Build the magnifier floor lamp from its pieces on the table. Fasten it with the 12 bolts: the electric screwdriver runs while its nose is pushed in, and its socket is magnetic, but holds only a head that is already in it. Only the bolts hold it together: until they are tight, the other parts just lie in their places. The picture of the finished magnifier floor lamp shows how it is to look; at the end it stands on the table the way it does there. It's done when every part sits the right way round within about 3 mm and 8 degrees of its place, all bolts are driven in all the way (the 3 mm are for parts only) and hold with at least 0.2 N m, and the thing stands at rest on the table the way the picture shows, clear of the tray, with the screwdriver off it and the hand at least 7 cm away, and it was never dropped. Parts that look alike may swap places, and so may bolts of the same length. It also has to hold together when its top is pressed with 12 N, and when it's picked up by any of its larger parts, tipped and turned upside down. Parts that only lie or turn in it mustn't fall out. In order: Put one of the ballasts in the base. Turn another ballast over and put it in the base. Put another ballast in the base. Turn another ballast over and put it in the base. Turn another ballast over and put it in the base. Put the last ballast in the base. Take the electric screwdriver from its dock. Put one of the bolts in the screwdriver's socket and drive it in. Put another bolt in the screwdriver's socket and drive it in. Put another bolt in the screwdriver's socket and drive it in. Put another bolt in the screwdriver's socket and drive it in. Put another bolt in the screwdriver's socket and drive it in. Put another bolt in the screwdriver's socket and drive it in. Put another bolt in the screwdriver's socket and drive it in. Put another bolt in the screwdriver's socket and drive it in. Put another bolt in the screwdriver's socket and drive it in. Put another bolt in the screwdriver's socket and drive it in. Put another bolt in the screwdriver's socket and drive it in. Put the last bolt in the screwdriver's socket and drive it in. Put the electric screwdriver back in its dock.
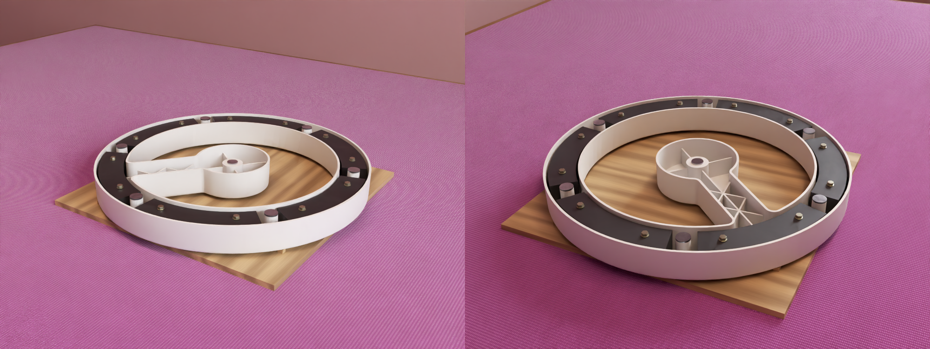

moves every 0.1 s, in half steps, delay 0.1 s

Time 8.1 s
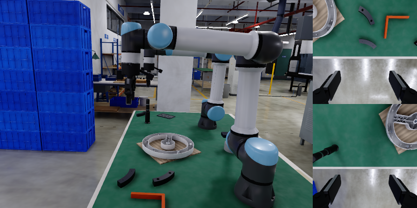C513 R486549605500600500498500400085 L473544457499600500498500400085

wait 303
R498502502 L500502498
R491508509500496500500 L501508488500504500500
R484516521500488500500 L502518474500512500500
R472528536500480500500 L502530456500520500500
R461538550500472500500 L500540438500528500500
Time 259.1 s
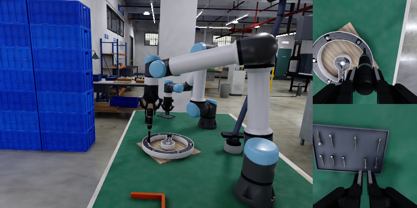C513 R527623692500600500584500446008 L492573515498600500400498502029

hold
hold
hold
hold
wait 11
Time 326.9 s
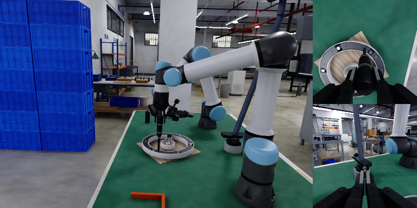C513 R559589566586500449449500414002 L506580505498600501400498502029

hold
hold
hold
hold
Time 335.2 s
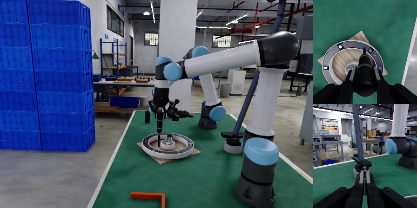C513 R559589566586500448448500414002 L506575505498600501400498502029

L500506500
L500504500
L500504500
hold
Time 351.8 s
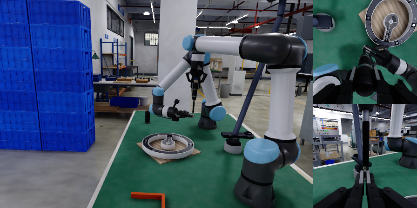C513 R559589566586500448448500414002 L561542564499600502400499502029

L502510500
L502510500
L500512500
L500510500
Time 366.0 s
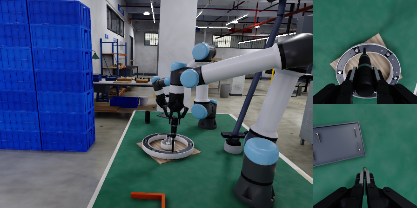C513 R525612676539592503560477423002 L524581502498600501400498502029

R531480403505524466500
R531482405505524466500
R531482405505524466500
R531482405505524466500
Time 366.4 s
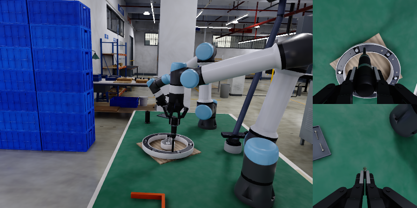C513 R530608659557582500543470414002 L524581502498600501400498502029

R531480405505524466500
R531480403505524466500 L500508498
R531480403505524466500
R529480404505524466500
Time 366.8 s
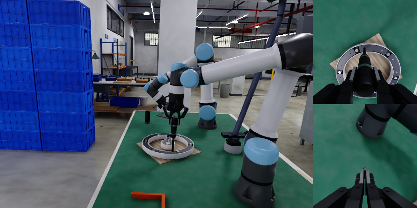C513 R538604635576564492517468407002 L524581502498600501400498502029

R529480404505524468500
R529482402505524466500
R529482402505524466500
R529480404505524466500 L500508500
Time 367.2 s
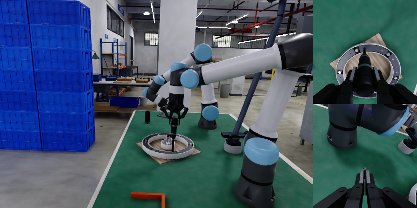C513 R544600614587546482495472404002 L524581502498600502400498502029

R529480404505526468500
R529480402505526468500 L500508498
R528480402505526466500
R527480404505526466500
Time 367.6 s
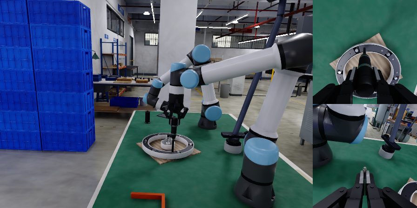C513 R550596596591529471476479405002 L524581502498600501400498502029

R527482404505526466500
R527482408507524469500
R522484420507522473500 L500508500
R516486435504518478500
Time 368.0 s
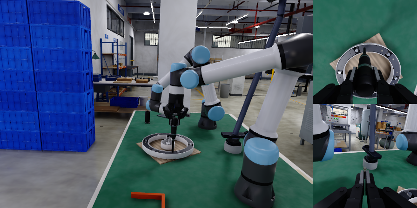C513 R557591574589507455456494411002 L524581502498600502400498502029

R510492457501512486500
R506496476501508492500 L500508498
hold
hold
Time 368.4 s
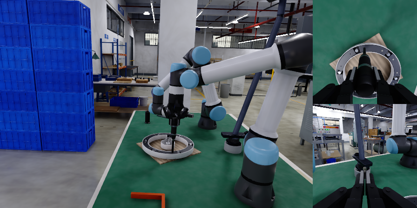C513 R559589566586500449449500414002 L524582502498600501400498502029

hold
hold
L500508498
hold
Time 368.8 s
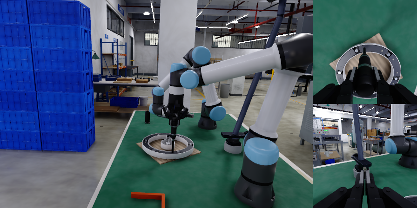C513 R559589566586500449449500414002 L524582502498600502400498502029

hold
L502508500
hold
hold
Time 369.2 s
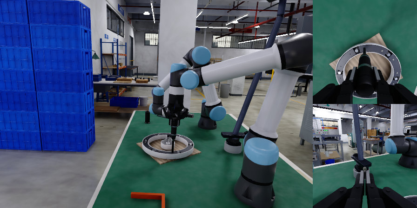C513 R559589566586500448448500414002 L524582502498600501400498502029

L500508498
hold
L500508498
hold
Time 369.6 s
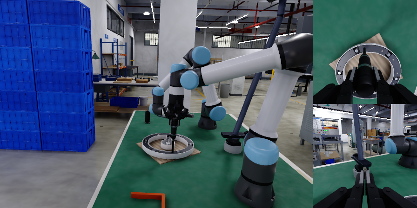C513 R559589566586500448448500414002 L524582502498600502400498502029

hold
hold
L500508500
hold
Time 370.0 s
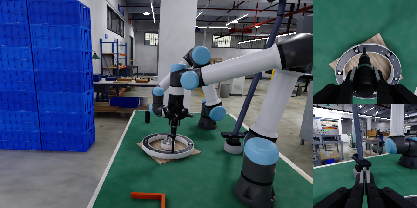C513 R559589566586500449449500414002 L524582502498600502400498501029

hold
L500508498
hold
hold
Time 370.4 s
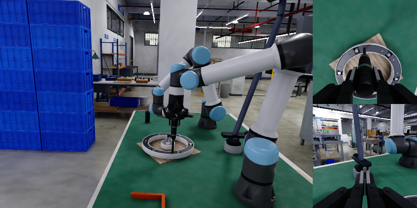C513 R559589566586500449449500414002 L524582502498600502400498502029

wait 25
L500504500
L500498500
L500488500
L502474504
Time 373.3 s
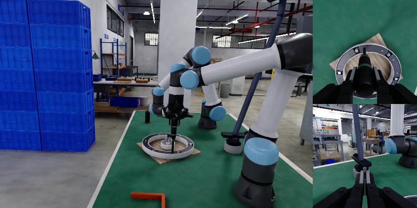C513 R559589566586500449449500414002 L524581502498600501400498502029

L507456515
L515444532
L527442553
L537444570
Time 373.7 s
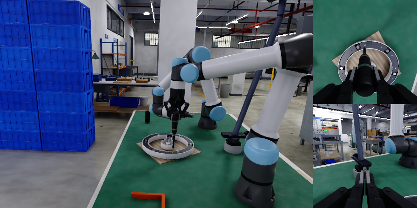C513 R559589566586500449449500414002 L527572507498600501400498502029

L545446579
L548446581502500498500
L549450579
L549450579
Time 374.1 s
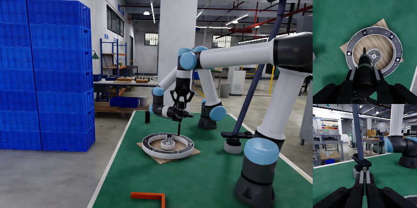C513 R559589566586500449449500414002 L537561523498600501400498502029

L544448581
L544446583
L548448585
L552450589
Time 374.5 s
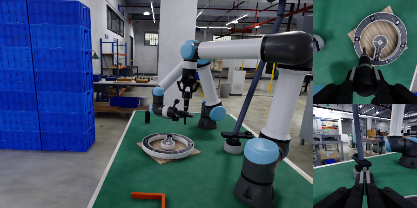C513 R559589566586500449449500414002 L545551539498600501400498502029

L550452589
L546458585
L537474570
L527492553
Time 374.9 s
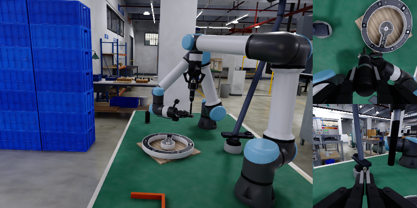C513 R559589566586500449449500414002 L557540559498600501400498502029

L517508532
L509514515
L504512504
L500506500
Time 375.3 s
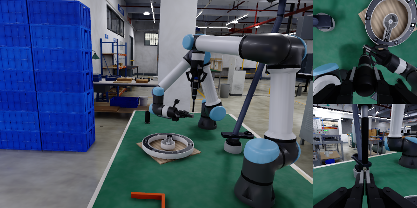C513 R559589566586500449449500414002 L561542565498600501400498502029

hold
hold
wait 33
L500500498
hold
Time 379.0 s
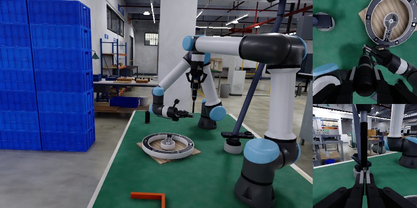C513 R559589566586500449449500414002 L561542565498600502400498502029

L502502498
L502502498
L502504498
L500506498
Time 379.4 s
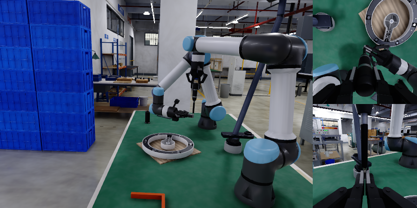C513 R559589566586500448449500414002 L561543565498600502400498502029

L500508498
L500510500
L500514500
L500514500
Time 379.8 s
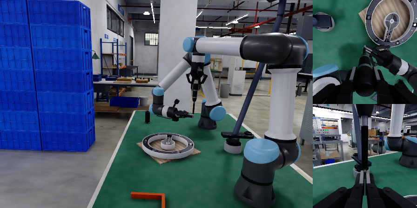C513 R559589566586501449449500414002 L561544564498600502400498502029

L500512500
hold
L500506500
L500504500
